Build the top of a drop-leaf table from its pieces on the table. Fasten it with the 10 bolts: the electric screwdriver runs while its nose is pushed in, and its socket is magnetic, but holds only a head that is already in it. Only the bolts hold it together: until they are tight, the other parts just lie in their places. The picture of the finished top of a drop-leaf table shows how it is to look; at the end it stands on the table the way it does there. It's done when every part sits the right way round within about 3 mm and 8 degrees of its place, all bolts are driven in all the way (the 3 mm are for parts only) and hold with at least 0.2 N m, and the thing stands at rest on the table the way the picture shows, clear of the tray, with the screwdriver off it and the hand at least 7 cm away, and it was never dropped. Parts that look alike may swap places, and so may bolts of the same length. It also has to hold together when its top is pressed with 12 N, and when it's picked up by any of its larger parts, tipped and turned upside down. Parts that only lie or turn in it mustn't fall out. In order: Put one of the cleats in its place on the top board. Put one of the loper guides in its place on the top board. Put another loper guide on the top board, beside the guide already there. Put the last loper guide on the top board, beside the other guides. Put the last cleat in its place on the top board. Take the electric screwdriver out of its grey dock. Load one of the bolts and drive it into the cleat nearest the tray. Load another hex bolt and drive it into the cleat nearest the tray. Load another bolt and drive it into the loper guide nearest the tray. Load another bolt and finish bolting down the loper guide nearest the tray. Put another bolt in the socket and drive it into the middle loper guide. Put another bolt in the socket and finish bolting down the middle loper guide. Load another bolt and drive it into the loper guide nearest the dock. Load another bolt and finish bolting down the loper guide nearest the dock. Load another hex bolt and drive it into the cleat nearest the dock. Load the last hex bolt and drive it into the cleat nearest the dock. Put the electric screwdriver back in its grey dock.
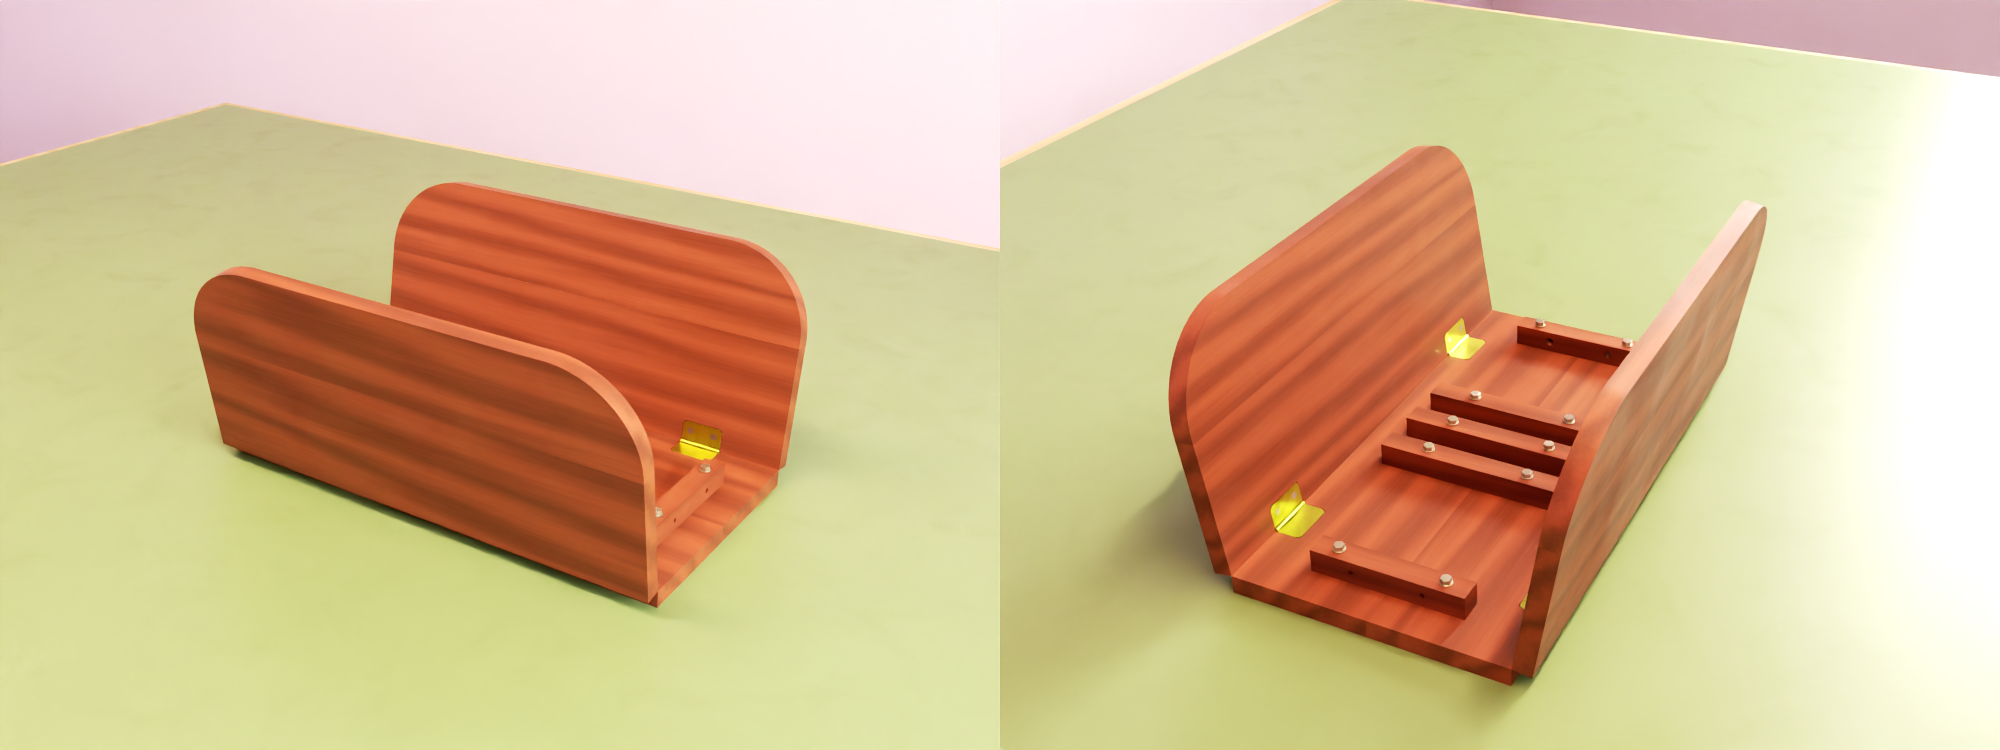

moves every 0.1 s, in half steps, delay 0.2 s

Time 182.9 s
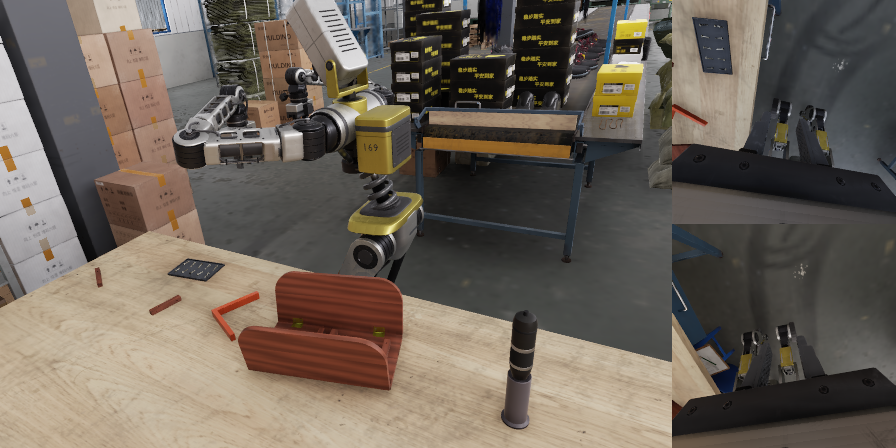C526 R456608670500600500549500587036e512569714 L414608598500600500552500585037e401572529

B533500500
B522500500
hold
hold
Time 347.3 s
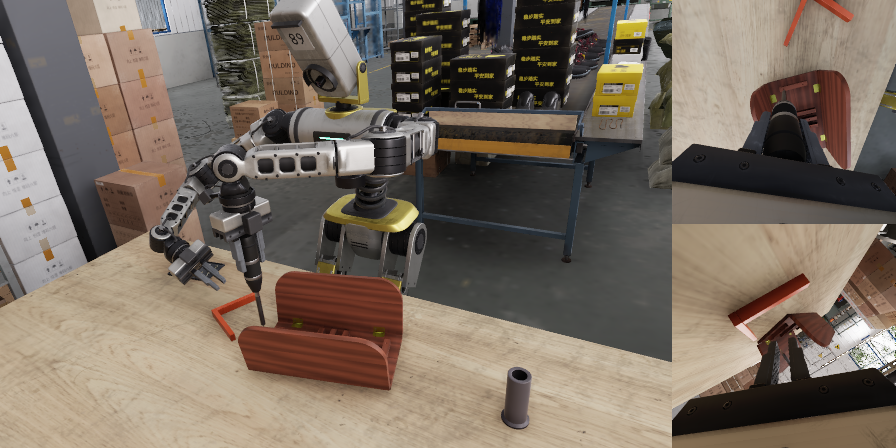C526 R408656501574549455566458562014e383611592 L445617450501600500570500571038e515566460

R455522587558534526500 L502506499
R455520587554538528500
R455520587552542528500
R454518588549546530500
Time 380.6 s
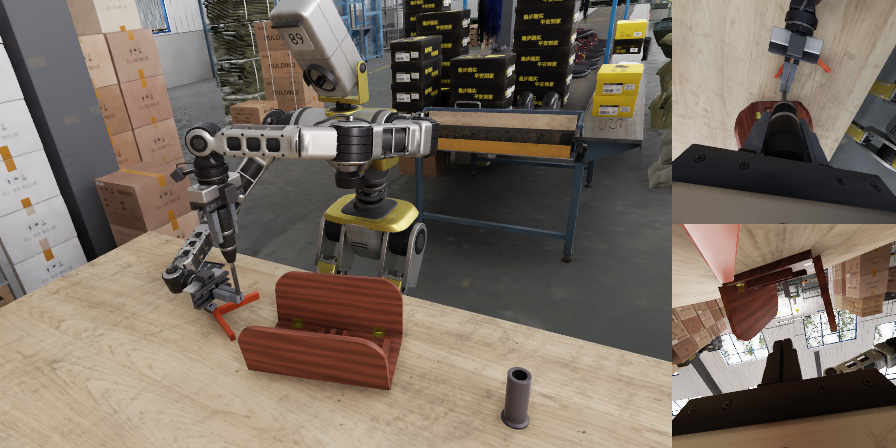C526 R428648471585500448552500585002e401630567 L428608471500600499551501586038e500561470

hold
hold
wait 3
R495500504 L502492499
R478500515 L500476500
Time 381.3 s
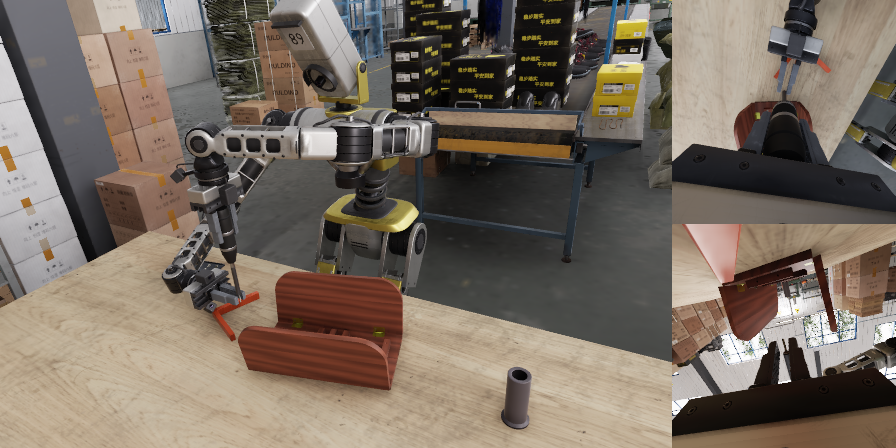C526 R428648471585500448552500585014e401630566 L428608471500600500551500586038e500562470

R456502531504500500500 L504464498500498500500
R444508549517500506500 L525478492500484500500
R442514564534502510500e451464561 L550502486500468500500
R445520578553506513500 L565528480500458500500
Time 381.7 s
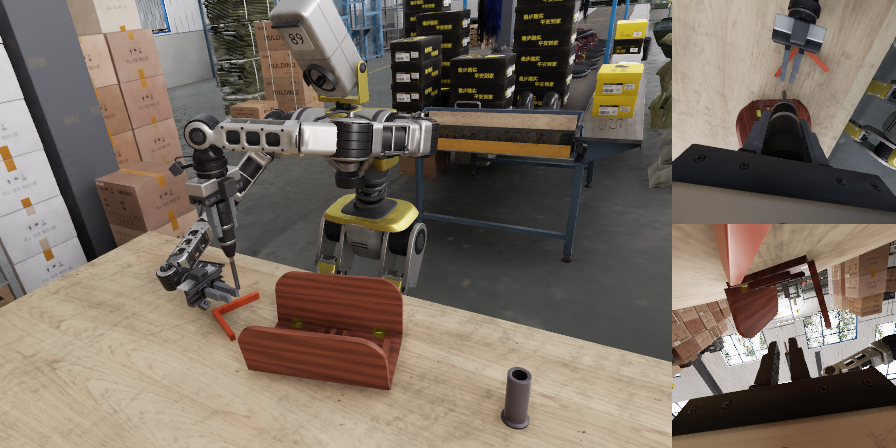C526 R422649475585502448552497585014e399629569 L429604471500600500549500587038e500560471

R445524587563510518500 L570546480502454499500
R444526590566514519500 L570554480502454499500
R444524590566518519500 L563552481500458500500
R442524590566524519500 L543546489500472500500
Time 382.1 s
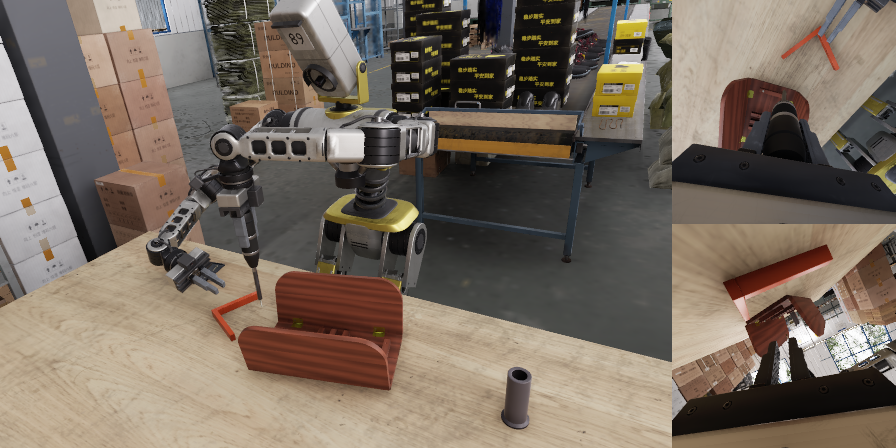C526 R409654493580533450559471575014e388619585 L443612467500600500519500598038e513561462

R439522589563528522500 L520536496500488500500
R440522591559532524500 L506518500
R441522593557536524500 L502504499
R441522593554538526500
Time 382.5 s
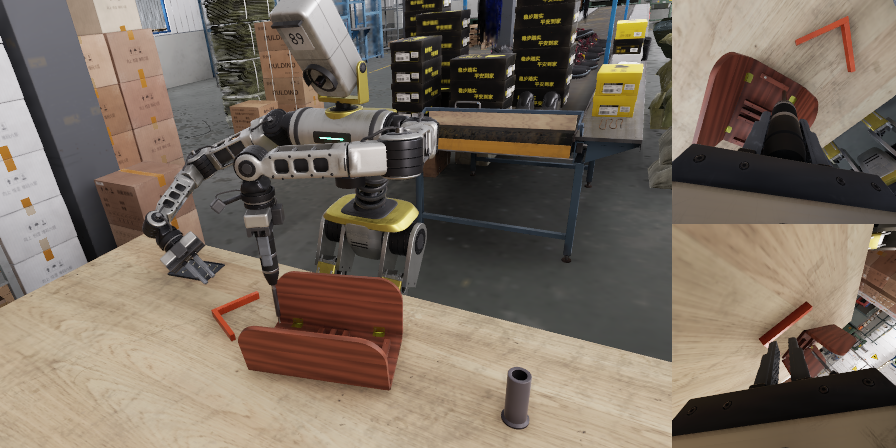C526 R395659515561570462579451537014e381601603 L451621465500600500502500600038e523567457

R439522594552542528500
R439520594547544531500
R438518592543546532500
R438518592540548535500
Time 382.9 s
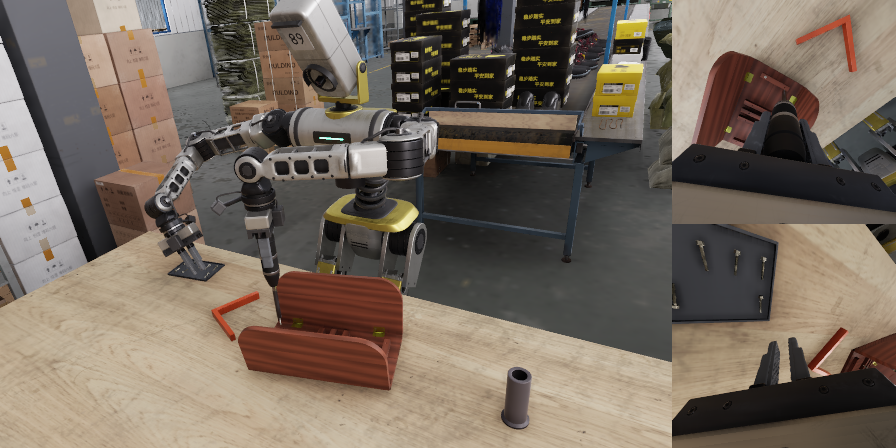C526 R383664533537590477592461498014e381592611 L451622464500600500502500600038e523567457

R441514589534546536500
R453510571525538529500
R468508548515526522500
R484504524509512511500
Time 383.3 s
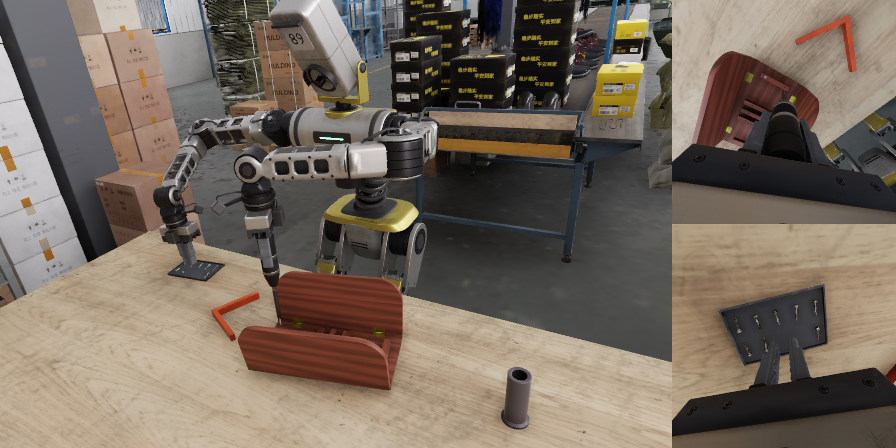C526 R370667553507600495591491459014e383585619 L451621464500600500502500600038e523567457

R496502506503504503500
R498500501
R500500500
hold
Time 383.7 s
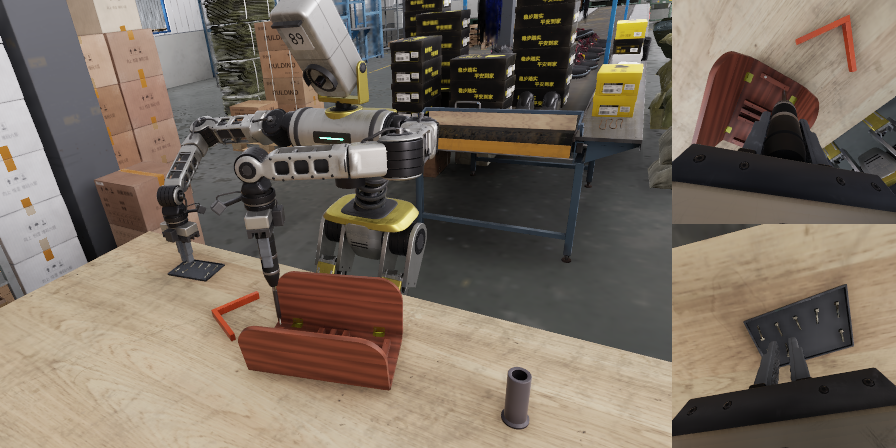C526 R367668557500600500587500450014e384583621 L451621464500600500502500600038e523567457

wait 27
L500500500
L496510502
L496518500
L496518500
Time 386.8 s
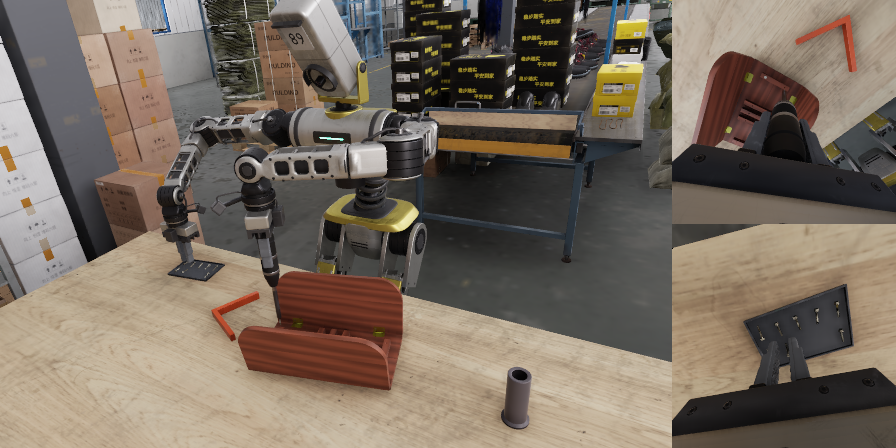C526 R367668557500600500587500450014e384583621 L451622464500600500502500600038e523567457

L498510501
hold
hold
hold
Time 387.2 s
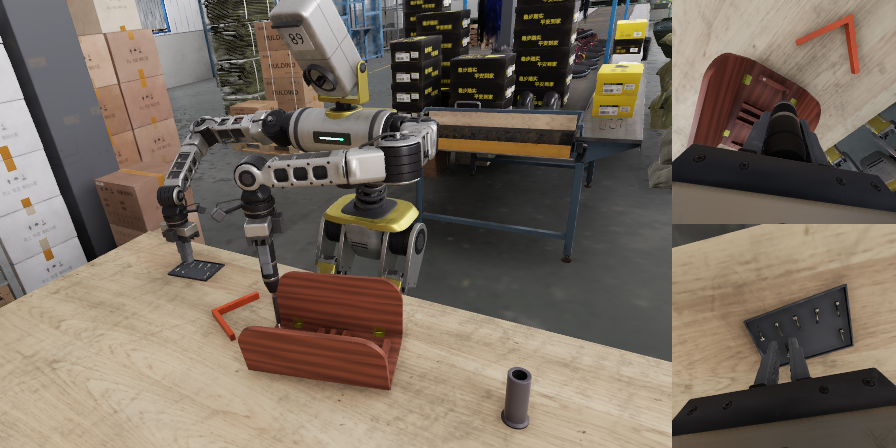C526 R367668557500600500587500450014e384583621 L450626465500600500502500600038e522569457

hold
hold
L500498500
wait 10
L500498500
L500500500
L500504500
L500504500
L500504500
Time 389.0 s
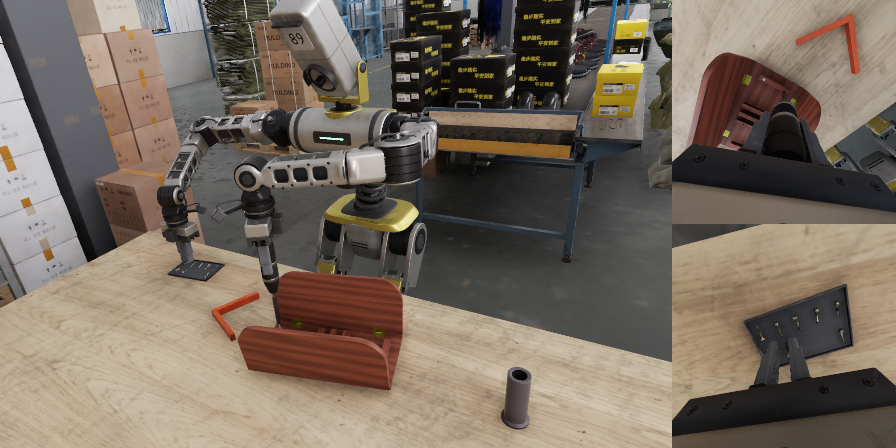C526 R367668557500600500587500450014e384583621 L450626464500600500502500600038e522569457

L500506500
L500508500
L500508500
L500508500
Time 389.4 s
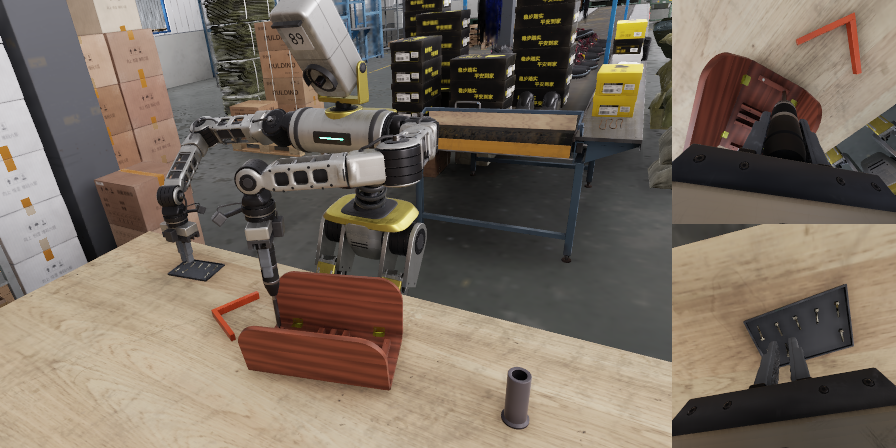C526 R367668557500600500587500450014e384583621 L450628464500600500502500600038e522570457

L500506500
hold
hold
hold
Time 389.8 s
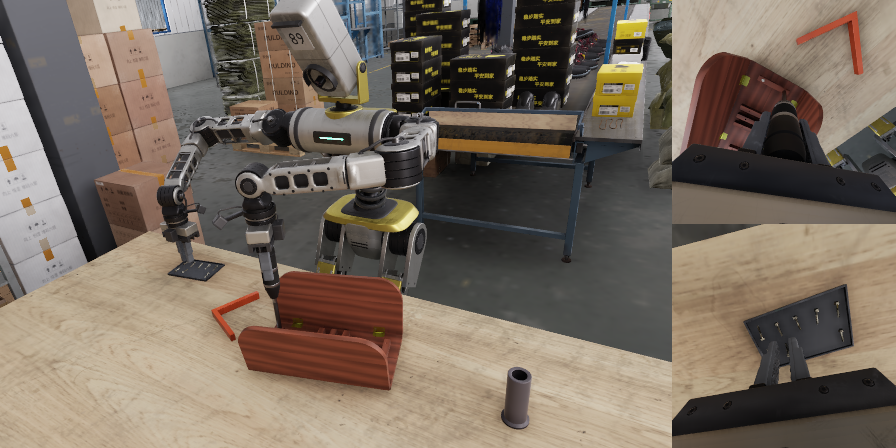C526 R367668557500600500587500450014e384583621 L450630464500600500502500600038e522571457

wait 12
L502504499
L502506499
L502508499
hold
L503508501
hold
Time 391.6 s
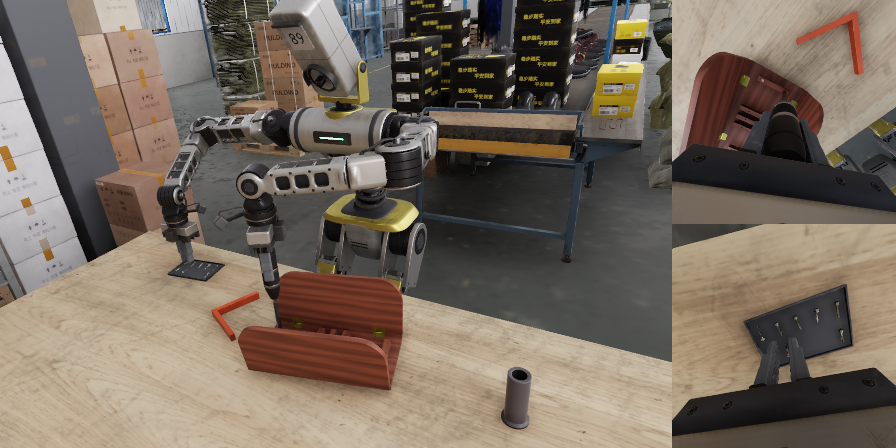C526 R367668557500600500587500450014e384583621 L450630464499600500502500600038e522571457

hold
hold
hold
hold
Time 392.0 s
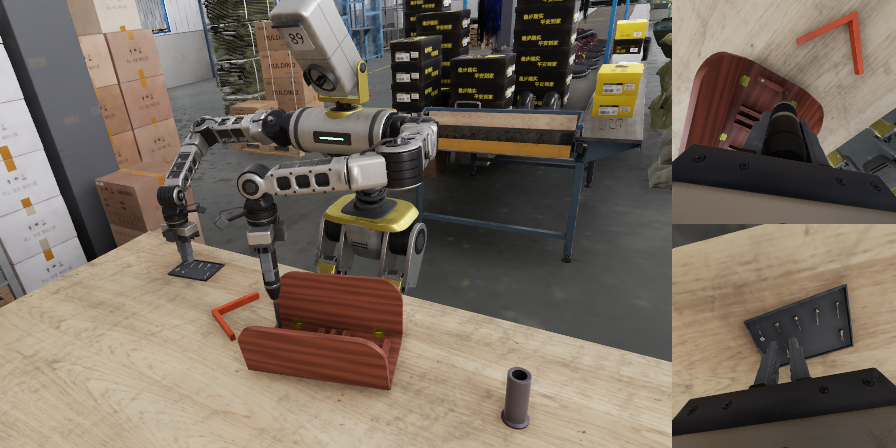C526 R367668557500600500587500450014e384583621 L451630465499600500502500600038e523571457

hold
L502508499
hold
L502510499
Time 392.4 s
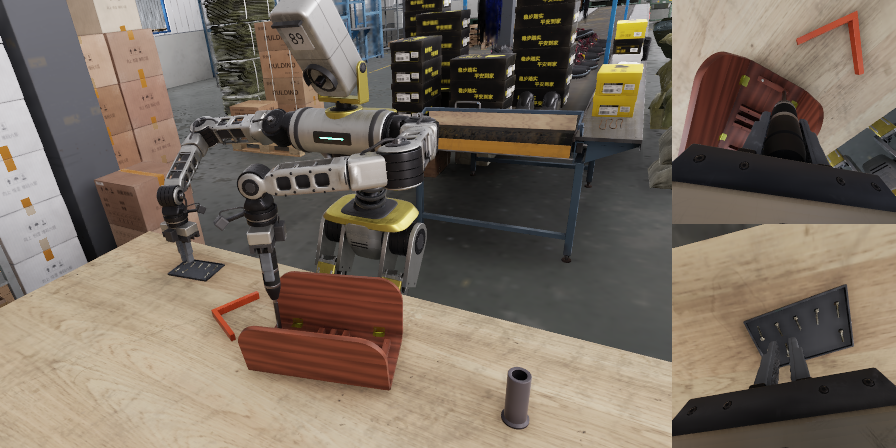C526 R367668557500600500587500450014e384583621 L451630465499600500502500600038e523571457

hold
hold
hold
L500510500
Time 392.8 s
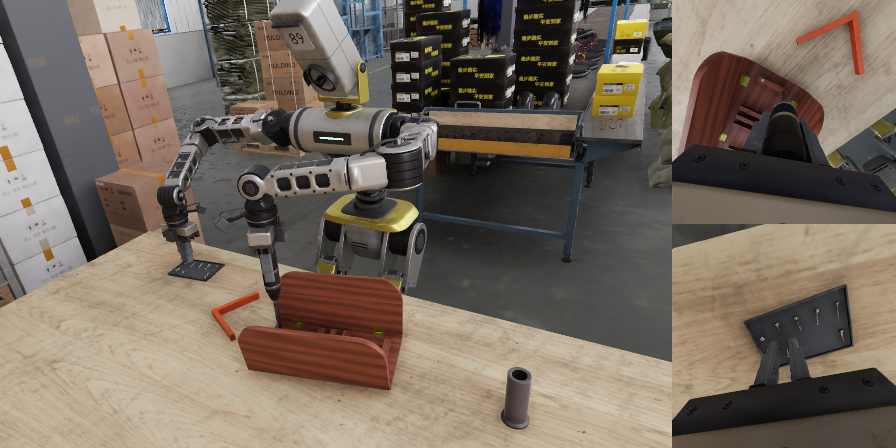C526 R367668557500600500587500450014e384583621 L451631465499600500502500600038e523571457

hold
hold
hold
L502510499
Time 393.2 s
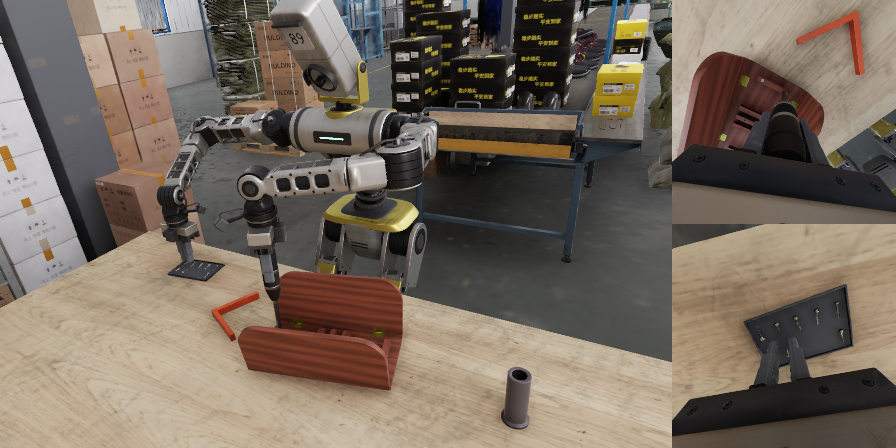C526 R367668557500600500587500450014e384583621 L450631465499600500502500600038e522571457

hold
hold
hold
hold
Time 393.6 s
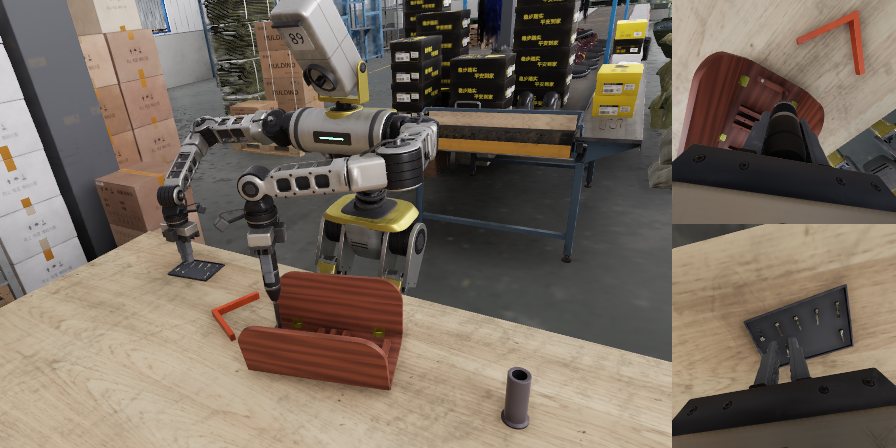C526 R367668557500600500587500450014e384583621 L450631465499600500502500600038e522572457

L502510499
hold
hold
hold
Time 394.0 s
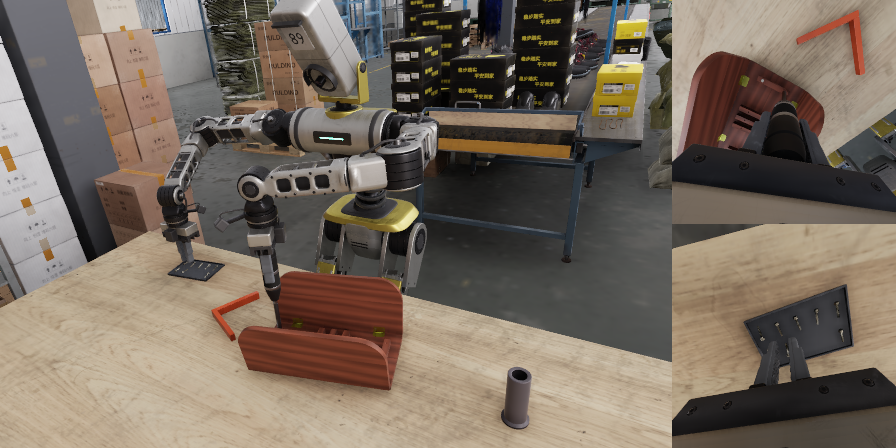C526 R367668557500600500587500450014e384583621 L450631465499600500502500600038e523572457

hold
L502510499
hold
hold
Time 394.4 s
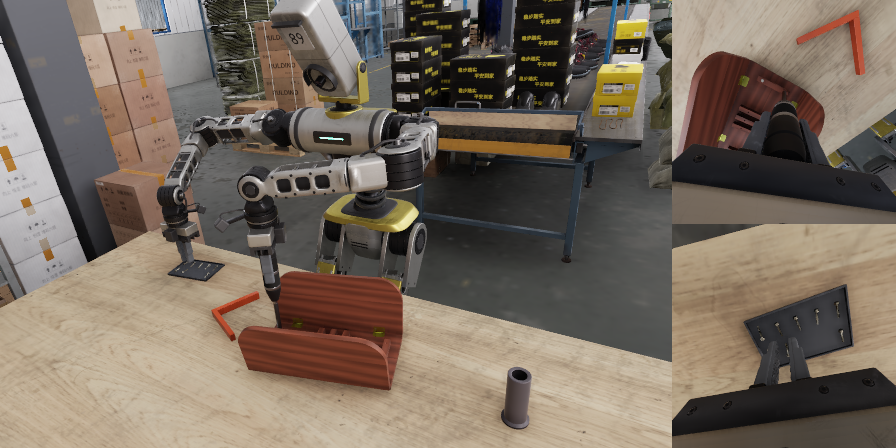C526 R367668557500600500587500450014e384583621 L450631464499600500502500600038e523572457

hold
hold
L502510499
hold
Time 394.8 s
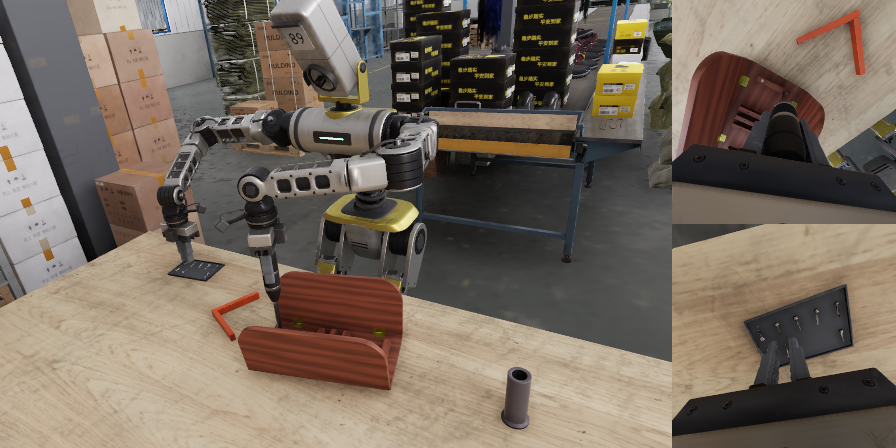C526 R367668557500600500587500450014e384583621 L451632464499600500502500600038e523572457

hold
hold
hold
L503510501
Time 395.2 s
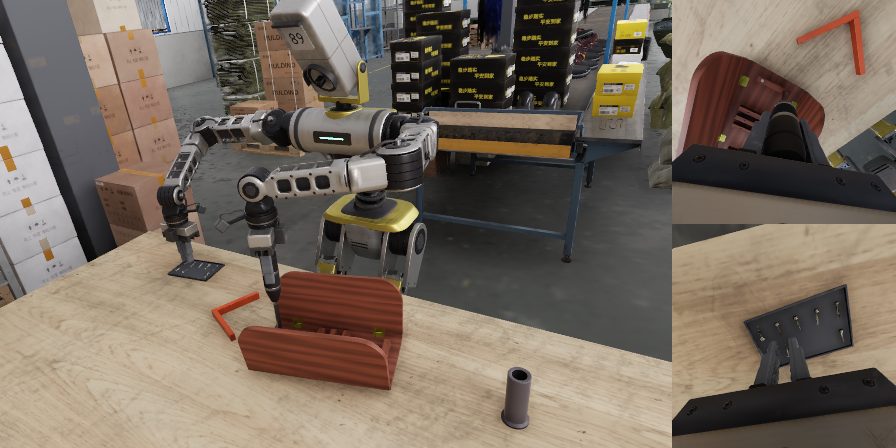C526 R367668557500600500587500450014e384583621 L451632464499600500502500600038e523572457

hold
hold
hold
hold
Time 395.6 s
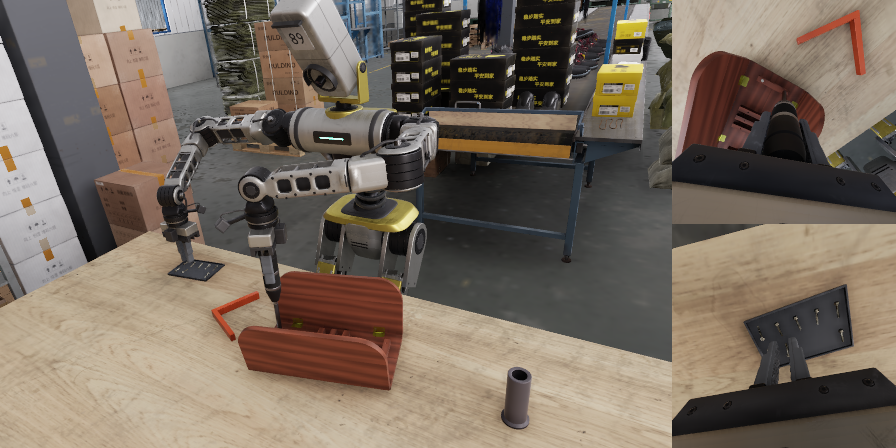C526 R367668557500600500587500450014e384583621 L451632465499600500502500600038e523572457

L502510499
hold
hold
hold
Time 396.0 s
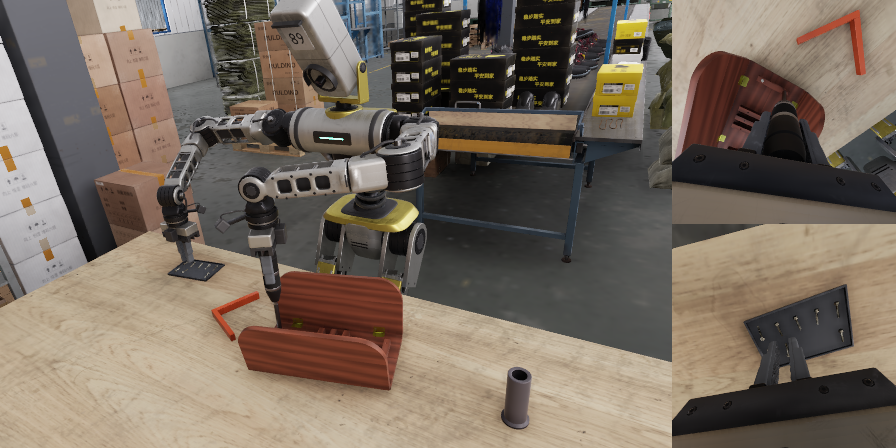C526 R367668557500600500587500450014e384583621 L451632465499600500502500600038e523572457

hold
hold
L502510499
hold
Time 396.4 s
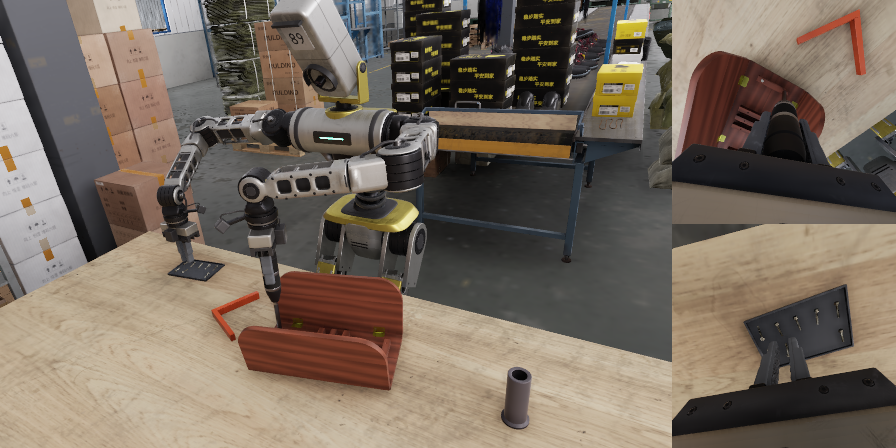C526 R367668557500600500587500450014e384583621 L451632465499600500502500600038e523572457

hold
hold
hold
hold
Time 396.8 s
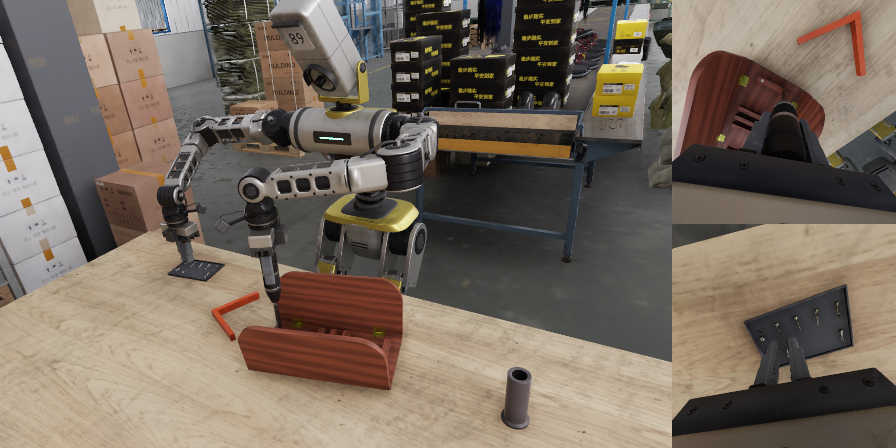C526 R367668557500600500587500450014e384583621 L450632465499600500502500600038e523572457

hold
hold
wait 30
R498504496
R497508493
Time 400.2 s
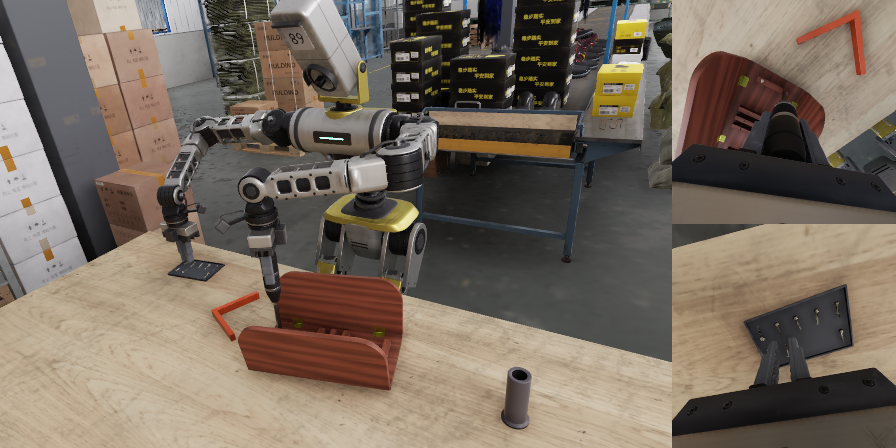C526 R367668557500600500587500450014e384583621 L450632465499600500502500600038e523572457

R497508493
R497508493
R497508493
R497508493
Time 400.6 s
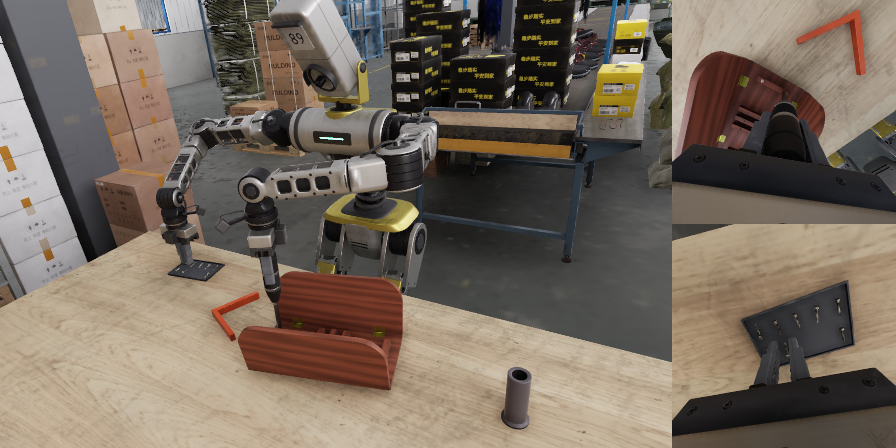C526 R366669556500600500587500450014e383585620 L450632465499600500502500600038e523572457

R497508493
R496510491
R495510493
R498510496
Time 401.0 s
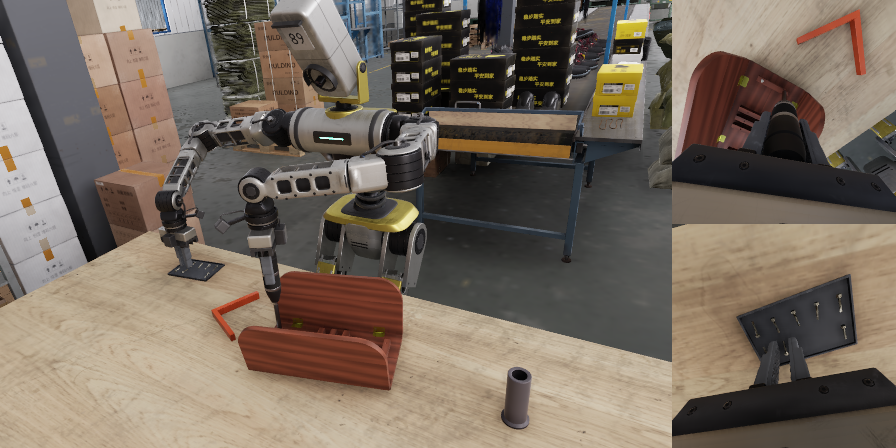C526 R366671554500600500587500450014e383587618 L450632465499600500502500600038e523572457

R499512498
R499512498
R499510498500502500500
R499510498
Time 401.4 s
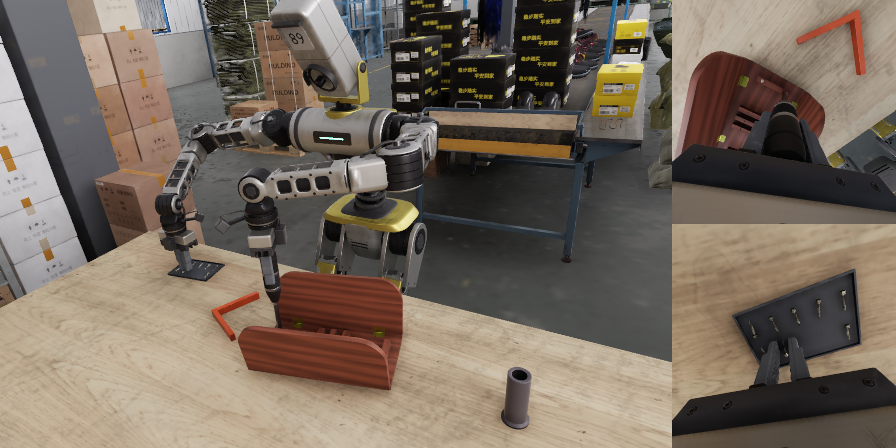C526 R365673554500600500587500450014e382588617 L450632465499600500502500600038e523572457

R499512498
R500500500
L500510500500500496500
hold
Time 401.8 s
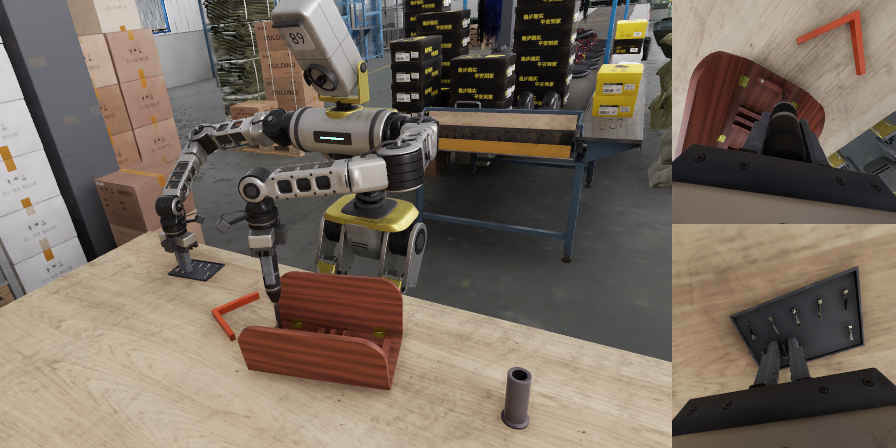C526 R365674554500600500586500450014e382589616 L451632465498600500502500600038e523572457

hold
hold
hold
R499500498500500500486
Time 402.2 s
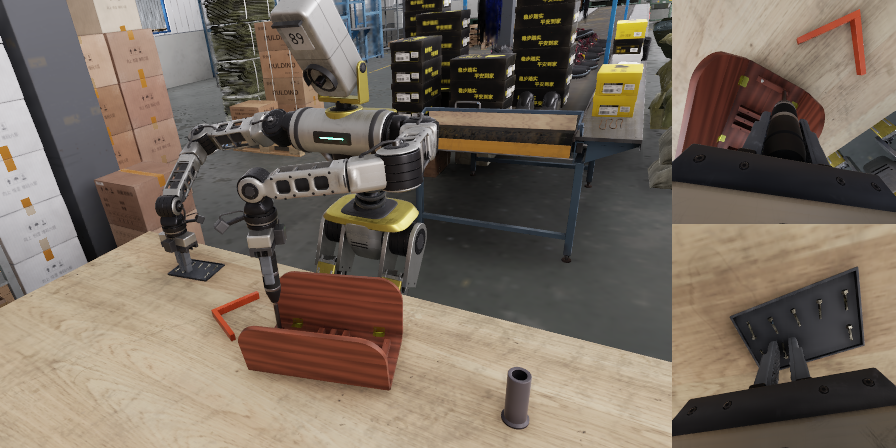C526 R365674554500600500586500450014e382589617 L450632465499600500502500600038e522572457

hold
R500502500
hold
hold
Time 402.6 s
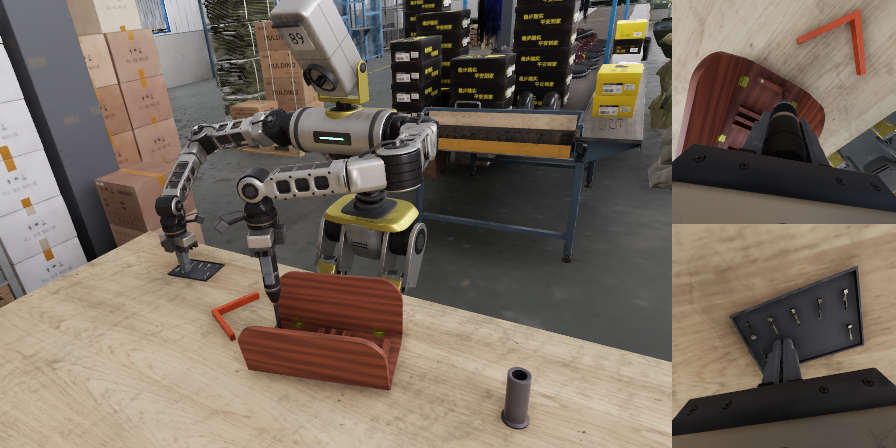C526 R365674554500600500586500450001e382589616 L450632465499600500502500600038e522572457

hold
hold
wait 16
R501484497500498500500 L503502501
R502462495499498498500 L503488501
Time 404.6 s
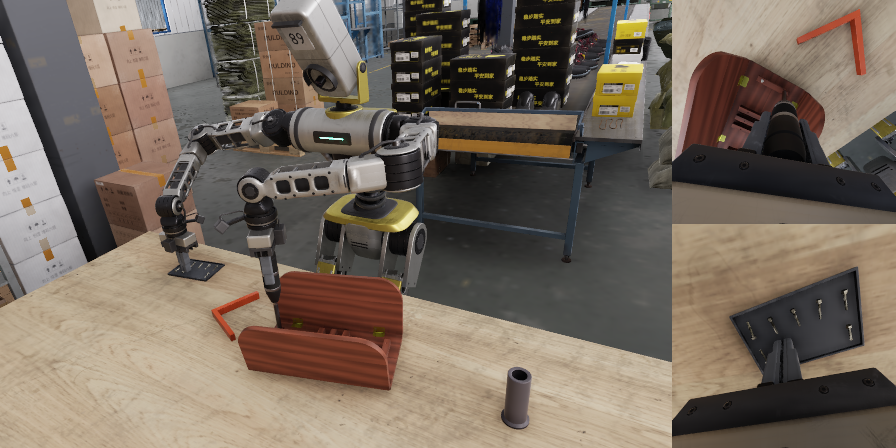C526 R365674554500600500586500450002e382589617 L450632465499600500502500600038e522572457

R519456473491486489500 L504472500
R545468441481468473500 L503456501
R561480421473458466500 L491440504499506498500
R565488411467454466500 L474440506500514500500
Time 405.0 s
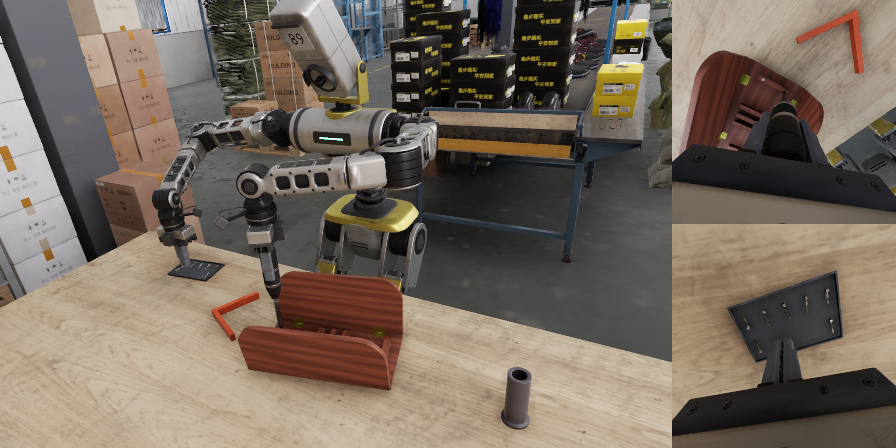C526 R369667549507600496590492457002e382587618 L451629465500600500502500600038e522571457

R569490409460454466500 L463448511501522502500
R571490409457456468500 L458456513500528500500
R569488409454458471500 L456460514500530500500
R566486413452460472500 L456462514500530500500
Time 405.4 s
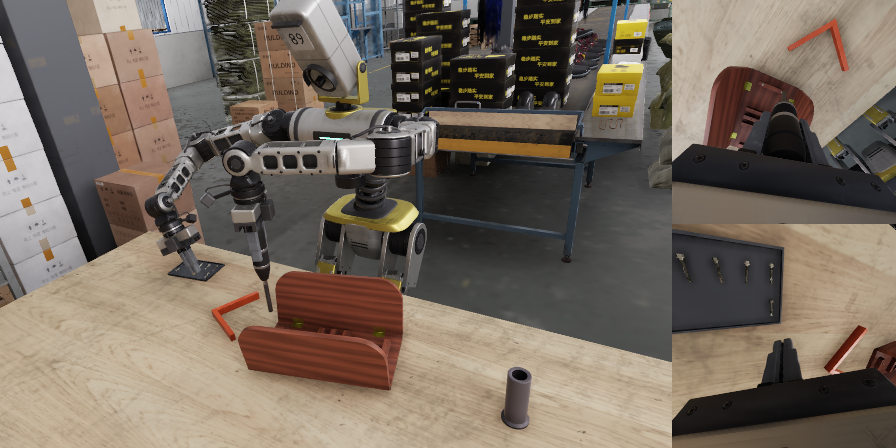C526 R383664530536590478592462496002e381593610 L445617466501600500515500599038e518566459

R567486415448464473500 L456462514500530500500
R566486413445466477500 L454462514499530503500
R565484415442470478500 L458470513499528503500
R565482415440472479500 L461480511500526500500
